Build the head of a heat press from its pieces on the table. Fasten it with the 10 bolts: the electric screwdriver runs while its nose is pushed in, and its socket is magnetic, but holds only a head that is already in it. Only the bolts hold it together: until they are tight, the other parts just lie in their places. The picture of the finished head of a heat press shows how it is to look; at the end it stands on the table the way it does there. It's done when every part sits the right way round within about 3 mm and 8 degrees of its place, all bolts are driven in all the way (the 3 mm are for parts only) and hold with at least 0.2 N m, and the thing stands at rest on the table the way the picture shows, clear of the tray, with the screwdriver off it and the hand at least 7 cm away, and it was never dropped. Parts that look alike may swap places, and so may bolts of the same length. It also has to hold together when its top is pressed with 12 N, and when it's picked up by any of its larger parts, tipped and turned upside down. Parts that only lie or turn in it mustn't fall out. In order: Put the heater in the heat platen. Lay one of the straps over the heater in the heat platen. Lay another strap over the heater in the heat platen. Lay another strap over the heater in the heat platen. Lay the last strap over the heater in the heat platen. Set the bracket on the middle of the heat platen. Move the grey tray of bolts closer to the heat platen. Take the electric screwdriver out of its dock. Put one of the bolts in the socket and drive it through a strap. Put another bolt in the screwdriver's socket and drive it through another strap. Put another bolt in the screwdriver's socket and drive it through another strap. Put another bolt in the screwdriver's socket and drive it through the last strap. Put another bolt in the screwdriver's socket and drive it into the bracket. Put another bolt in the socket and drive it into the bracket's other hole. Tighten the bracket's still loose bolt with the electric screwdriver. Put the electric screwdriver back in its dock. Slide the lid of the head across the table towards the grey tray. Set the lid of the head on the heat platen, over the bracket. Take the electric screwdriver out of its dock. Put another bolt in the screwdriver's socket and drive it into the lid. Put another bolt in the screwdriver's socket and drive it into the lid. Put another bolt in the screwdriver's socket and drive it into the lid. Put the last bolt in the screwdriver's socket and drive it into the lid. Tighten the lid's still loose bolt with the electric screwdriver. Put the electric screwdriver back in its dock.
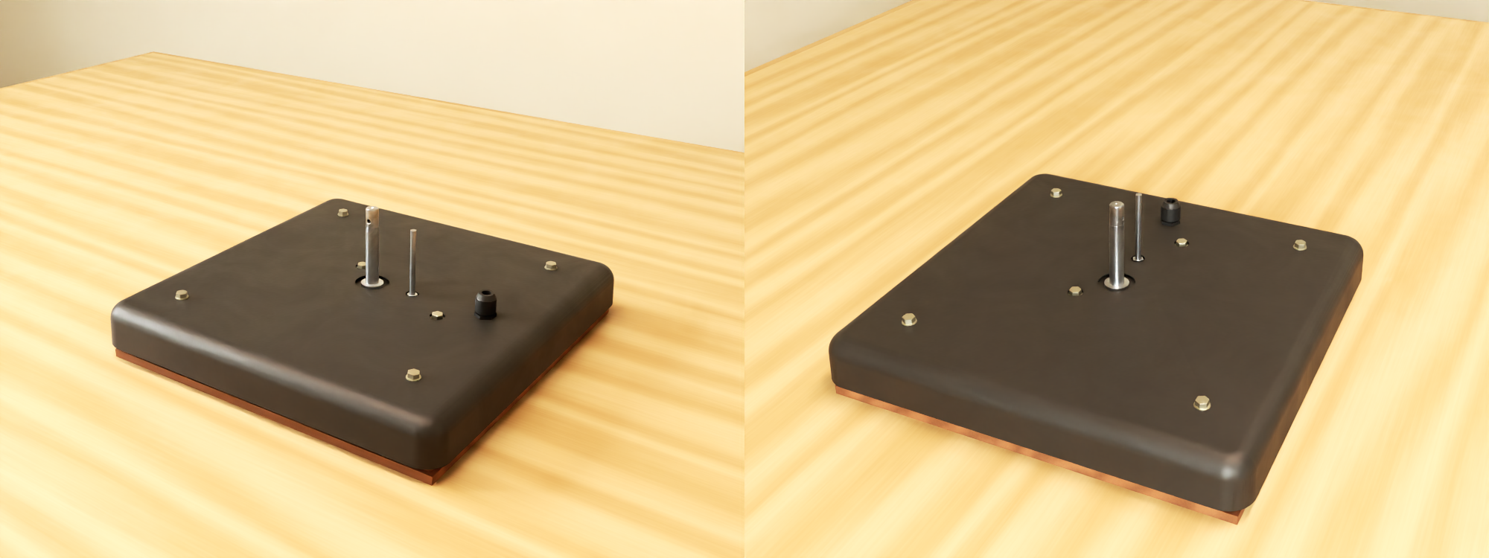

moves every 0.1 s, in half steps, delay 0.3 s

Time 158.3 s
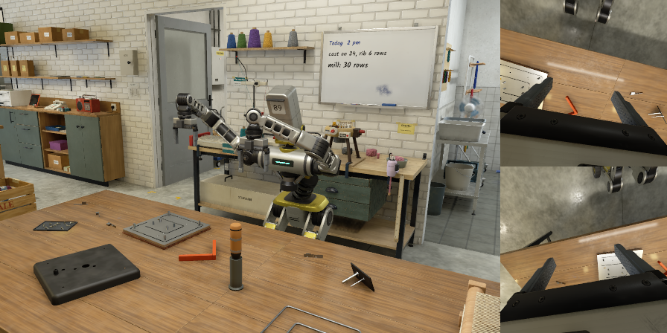C513 R421587731500600499585500447110e447561792 L503597649500600500585500447110e568574650

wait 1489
R500492500 L500492500
R500478500e500478500 L500478500e500478500
R500464500e498460501 L500462500e502460499
R500452500e498450504 L500452500e502450496
R500446500e498444501 L500448500e501446497
R500440500e497438502 L500442500e501440497
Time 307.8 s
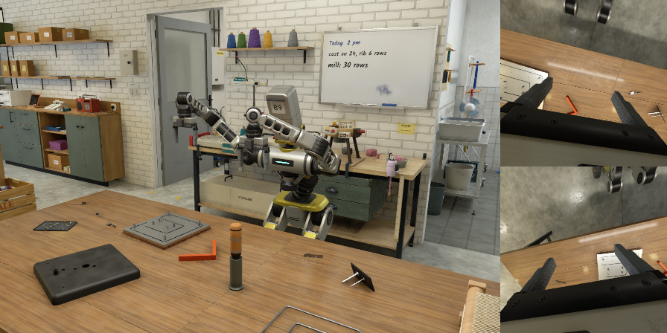C513 R421584731500600499585500447110e447559791 L503594648500600500585500447110e567572650

R500440500e495434503 L500440500e501436494
R500444500e492434506 L500442500e501438490
R500450500e489440509 L500450500e501446487
R500460500e486450512 L498462501e500456483
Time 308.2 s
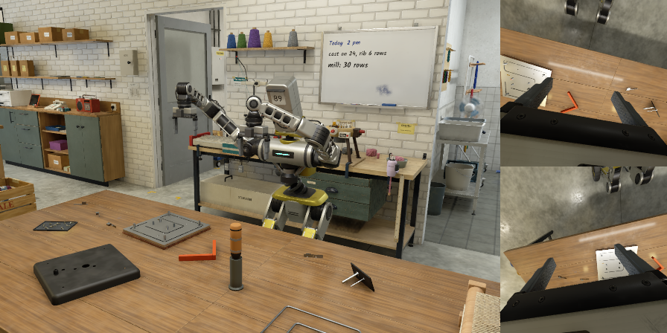C513 R421572731500600499585500447110e448548791 L503582649500600500585500447110e568560651

R500474500e486462512 L497476499e500468483
Re487480509 L499490498e500484486
hold
hold
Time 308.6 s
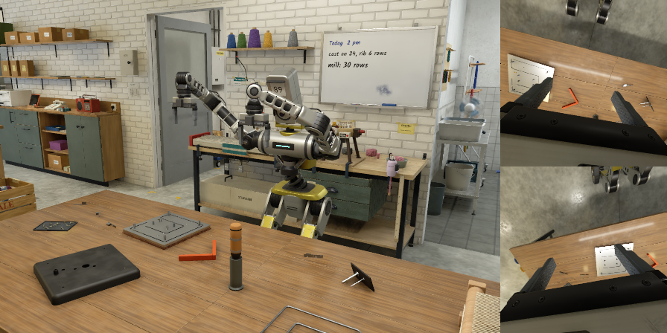C513 R421561731500600499585500447110e449537791 L503571649500600500585500447110e567549652

hold
hold
hold
hold
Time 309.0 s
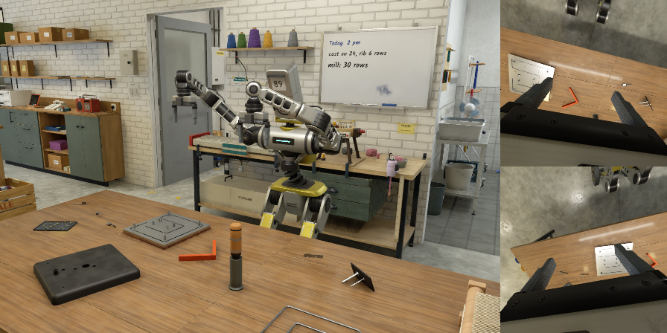C513 R421560731500600499585500447110e447535792 L503570648500600500585500447110e568547650

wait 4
L497500502501500502500
L494500506503498505500
L491500508504496507500
L488500511505494511500e509494499
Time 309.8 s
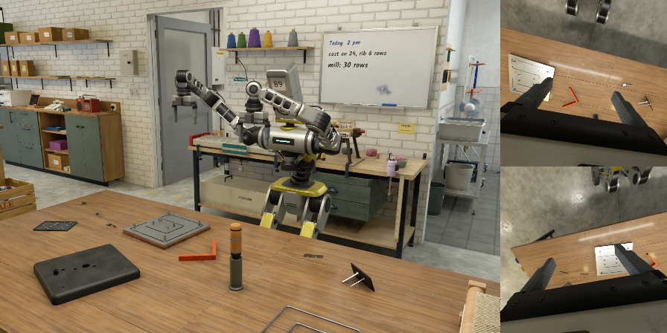C513 R421560731500600499585500447110e447534792 L503570648500600500585500447110e568547650

L483500514507494514500
L479498519510492515500e512494497
L477496523514488517500
L475494527518488519500e518496495
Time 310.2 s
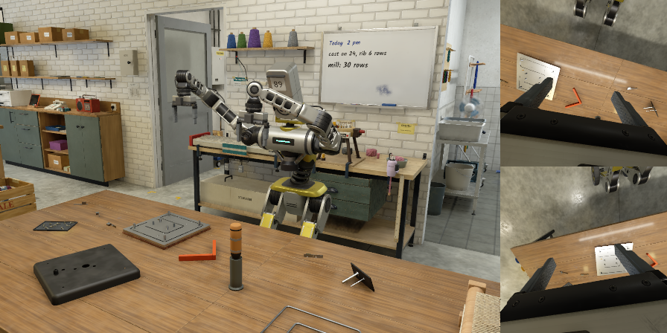C513 R421560731500600499585500447110e447535792 L501570650494600503586506449110e569547650

L472492531522486522500e522494497
L473486535523482523500e524494496
L471482539527480523500e524496493
L470476542533478524500e527496494
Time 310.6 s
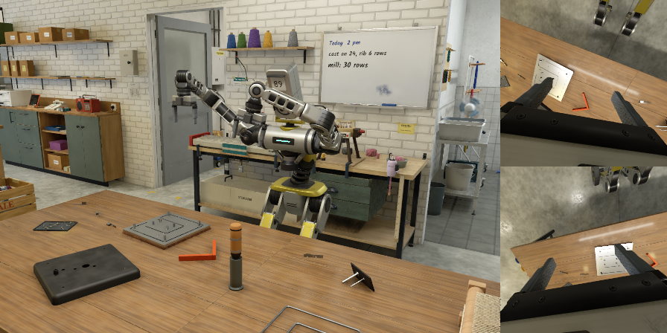C513 R421560731500600499585500447110e447534792 L495569656479597514588525459110e572546649

L471472543537476523500e530496494
L471466543543474524500e532498493
L472458541547472524500e532498493
L475450538552470520500e533498495
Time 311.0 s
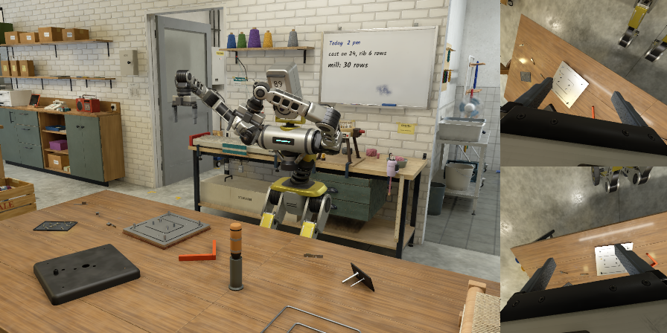C513 R421560731500600499585500447110e447534792 L488565665459586530586548482110e577545648

L476444533558466519500e535498495
L480438523564464517500e538500496
L485434513570464515500e538500496
L487430502574464513500
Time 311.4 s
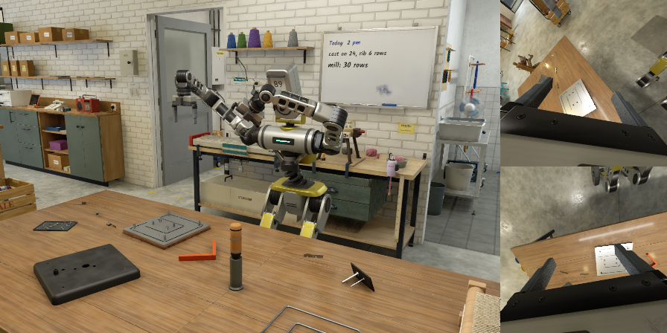C513 R421560731500600499585500447110e447534792 L482555674437563546577560522110e584544646

L491432487577462511500e539502498
L496436469582460510500
L504442445582456510500e549500501
L512454422583454509500
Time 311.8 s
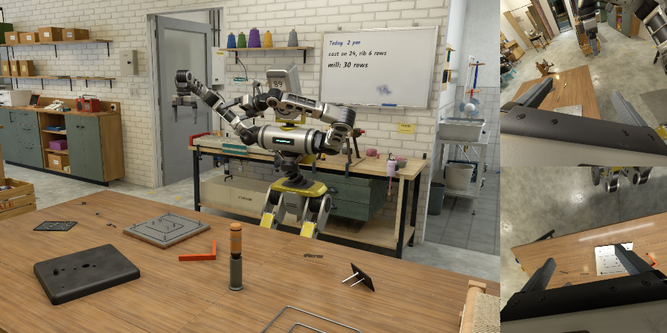C513 R421560731500600499585500447110e447534792 L479540676418528550557541571110e592544645

L523466405583452509500
L533484391586452510500
L545502383586450510500
L556524378587446507500e553508510
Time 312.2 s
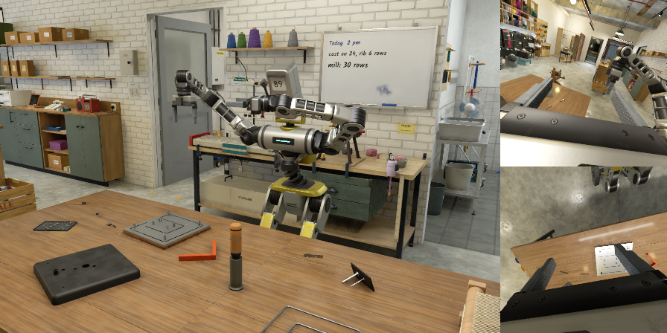C513 R421560731500600499585500447110e447534792 L480529665405499530531495595110e603544646

L567546381587444507500e552514509
L579572384584444506500e550514510
L593588394582442507500
L606604410578438505500e545516513
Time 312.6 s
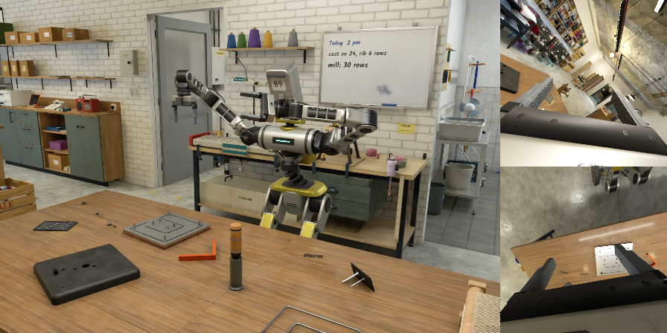C513 R421560731500600499585500447110e447534792 L492531636403487479494429570110e615546647

L613620429576438502500
L619626451572438500500e542518515
L608622474572442503500
L578602494574448510500e511502505
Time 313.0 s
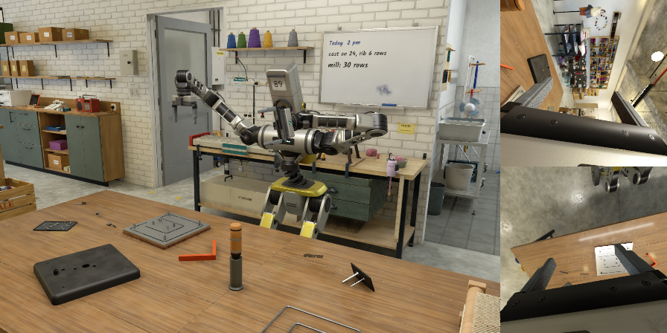C513 R421560731500600499585500447110e447534792 L513552614423510437480402509110e626550650

L553588508575452515500
L542578520572452514500e492490498
L542572530567452510500
L543562539562454506500
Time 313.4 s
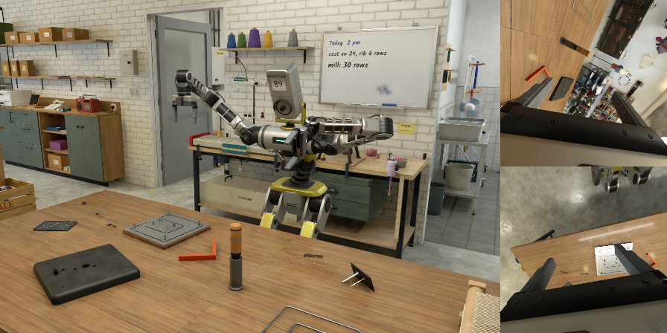C513 R421560731500600499585500447110e447534792 L533575610448543426491411455110e633554652

L541556547558454504500e496496501
L538548549553456500500
L535538551547460498500
L531530554543464495500
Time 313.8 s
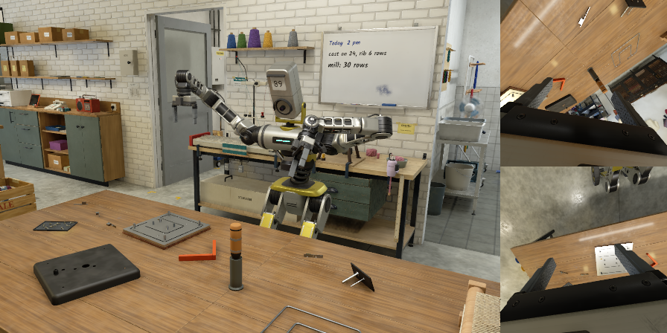C513 R421560731500600499585500447110e447534792 L544592617470578445526451417110e632553652

L530524552540466495500
L525518548534468494500e497492502
L523512545530472492500
L521508542526478492500
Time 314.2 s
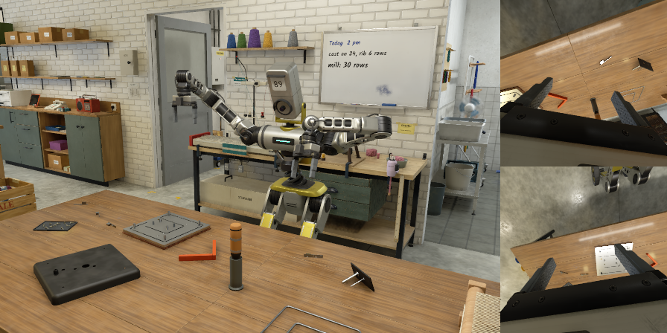C513 R421560731500600499585500447110e447534792 L551600629485594469551480416110e632553652

L517506537524480493500
L516502530520484494500
L511500524516488494500
L508500519511490495500
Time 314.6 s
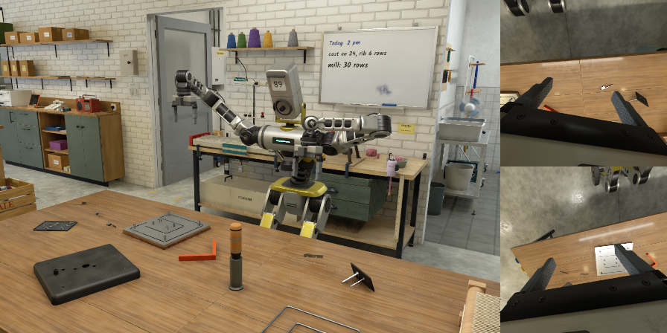C513 R421560731500600499585500447110e447535792 L556603639495599488567495426110e631552652

L506500513508492497500
L504500507503496498500
L501500502502500499500
hold
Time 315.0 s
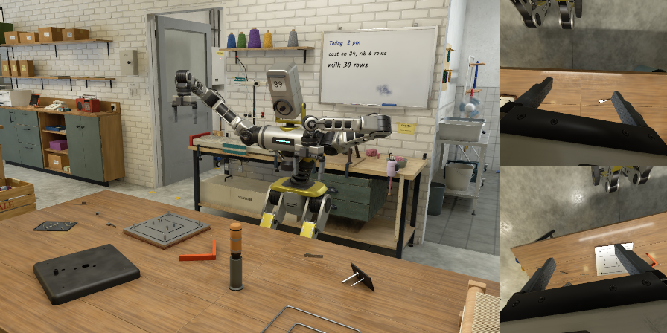C513 R421560731500600499585500447110e447535792 L559603644499600499573500432110e631552652

hold
hold
hold
hold
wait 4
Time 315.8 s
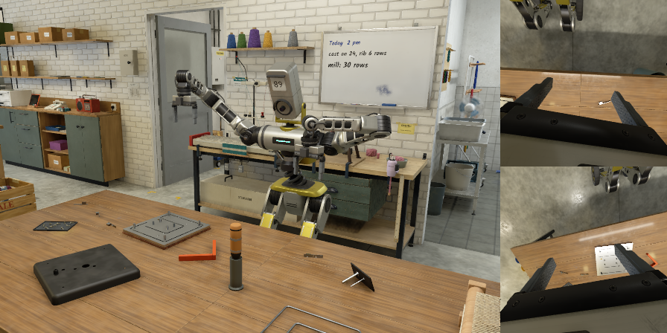C513 R421560731500600499585500447110e447535792 L559603645500600500574500433110e631552652

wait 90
R501500497 L503500501 B500500504
R502500489500498500500 L507500500500498500500 B500500513
R505500475500494500500 L519500499500494500500 B500500524
R508500464500492500500 L530500502500492500500 B500500535
R510498459500492500500 L534500505500490500500 B500500545
R511500459500492500500 L534502506500490500500 B500500554
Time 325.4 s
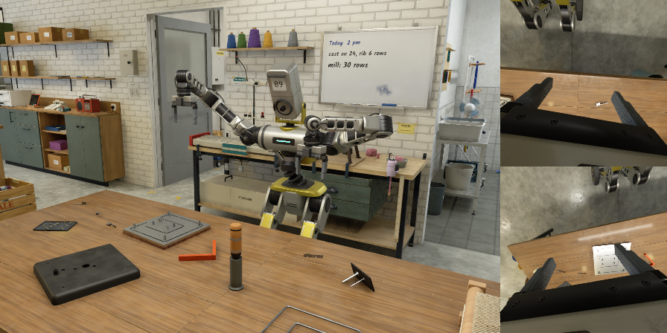C513 R422560728500600499586500449110e446534789 L562603645500600500575500434110e633552653

R513500461500492500500 L531500507500492500500 B500500561
R515500466500492500500 L528500507500494500500 B500500568
R513500473498492501500 L523500508500494500500 B500500572
R512500481498494501500 L517500507502494499500 B500500575
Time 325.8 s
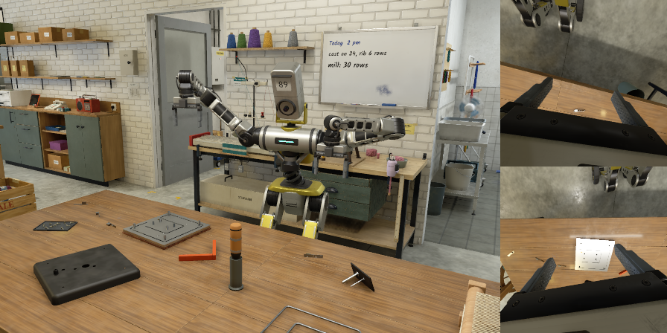C513 R430560698500600500595500470110e444531767 L586603649500600500589500454110e651556668

R509500487 L510500505 B500500576
R505500493500498500500 L505500505500498498500 B500500576
L502500502 B500500573
R496500504500502500500 L498498498500500500500 B500500568
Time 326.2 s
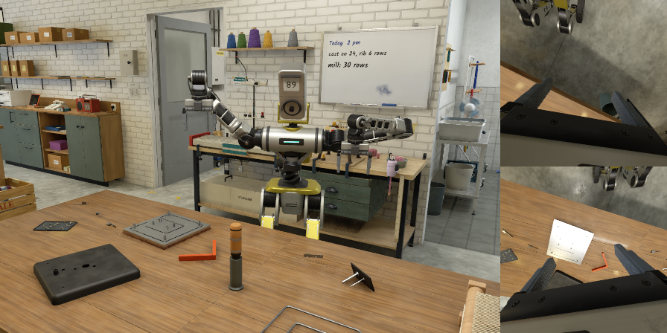C513 R449560666500600499600500497110e445529738 L612603661499600501598501479110e671560695

R490500508 L492500494500504500500 B500500563
R484500514500504500500 L488500490 B500500556
R479500517500506500500 L487500485500504500500 B500500547
R474500520500508500500 L484500480500508500500 B500500537
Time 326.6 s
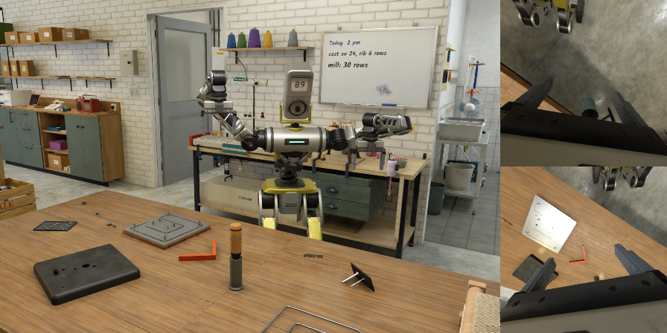C513 R470560645500600500598500519110e451529713 L630603676500600500600500501110e680560723

R469500520500508500500 L479500477500510500500 B500500527
R466500523500508500500 L477500476500508500500e486474473 B500500516
R463502526500508500500 L476500475500508500500 B501500505
R465500524500508500500 L478498476500510500500 B508500498
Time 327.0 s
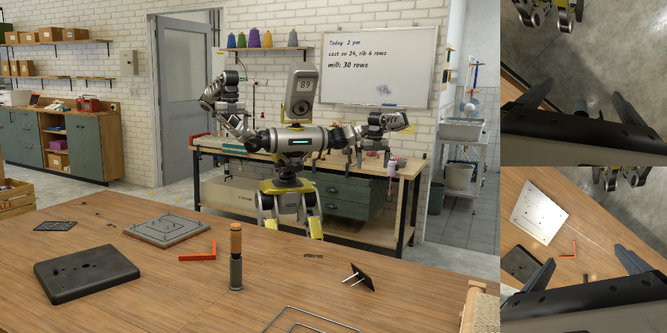C513 R480560638500600500596500527110e455530701 L637603683500600500600500510110e682558738

R470500519500508500500 L482498478500508500500 B520500494
R482502511500506500500 L487502481500504500500 B533500491
R486502508502504500500 L491504484500504500500 B544500489
R489500506502504500500 L494502489 B552499487
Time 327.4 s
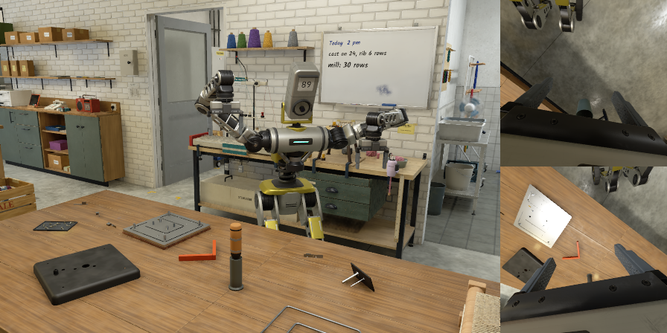C513 R474560641500600499597500523110e451533702 L633603677500600500600500504110e679553734

R493500505 L495500493500502500500 B558499484
R493502505500502500500 L495500495500502500500 B561499483
R495502505 L497500495 B562499483
L498500498 B561499483
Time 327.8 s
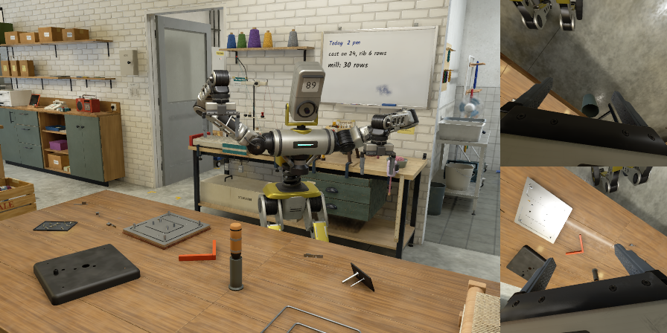C513 R471560626500600499599500515110e450535690 L632603651500600500600500498110e681551708

B558499484
R500498498 B551499486
R502498496 L502500504 B542499489
R506498496500498500500 L506498506 B532500491
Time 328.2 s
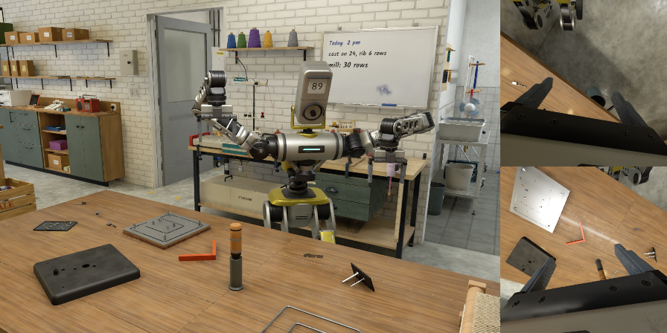C513 R469560604500600499600500510110e452536670 L631603619500600500600500492110e683551674

R508498497 L507498509500498500500 B521500494
R508500494500498500500 L507500508
R506500496 L506500508500498500500 B501500496
R500498504 L500498504 B499500489
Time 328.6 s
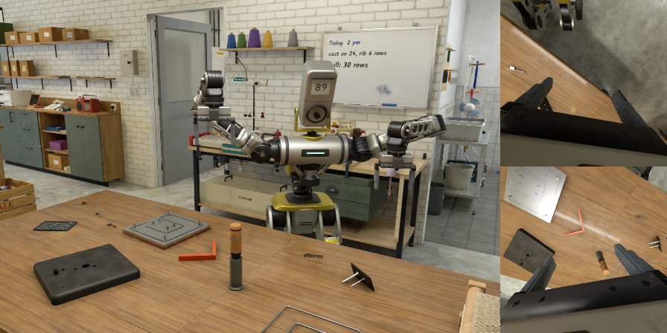C513 R469560589500600500600500507110e453535654 L631603600500600500599500489110e684551650

R489500509498502500500 L490500491500502500500 B500500480
R479502517500504500500 L483500485500506500500 B501500472
R477500523500506500500 L478500485500508500500 B501500464
R480500526500508500500 L478500486500506500500 B501500456
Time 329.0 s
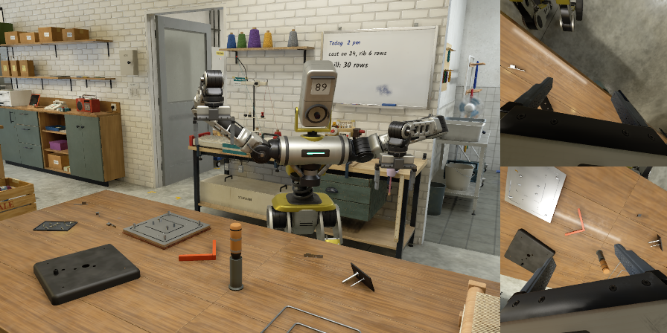C513 R467560590500600499600500505110e454535653 L630603598500600500599500488110e684551647

R481500527500508500500 L478500489500506500500 B501500449
R482500525500506500500e498502524 L479500489500508500500 B501500443
R486500524500506500500 L481500490500506500500 B501500438
R490498524500506500500e503498522 L481500493498504500500 B501500433
